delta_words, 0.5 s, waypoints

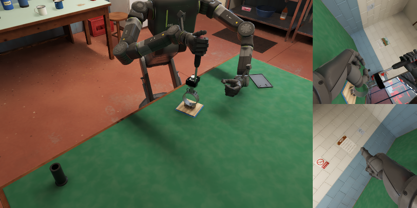R 248 427 924, 95 -6 -30, -30 -9 -95, 0, tips 66 95 80, 22 39 69, 5 36 65, -11 35 65, -29 46 73. L 344 684 978, -93 -31 -21, -22 1 98, 3, tips 18 -34 106, 18 -61 108, 6 -43 74, -10 -40 66, -21 -39 59. Base. Camera 835, 0 64 77, 100 0 0

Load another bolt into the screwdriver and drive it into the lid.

R down 2 tipaway 0t498501500i500501497m500503495r500503497l500500500 L right 0 tipaway 0 open 1t500500500i500501500m500500500r500500500l500500500 B500500500
